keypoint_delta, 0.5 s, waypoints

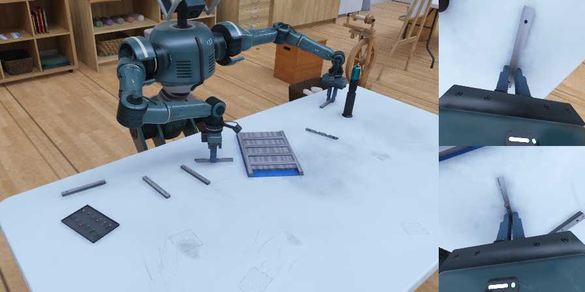R -2 800 1280, -1 100 0, 10 0 -100, 6. L 572 801 1858, 0 100 1, -78 -1 63, 14. Base. Camera 1575, 1 50 86, 100 -3 0

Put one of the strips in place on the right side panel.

R499501500500501515504501485 L499500500512500490491499507 B500500500
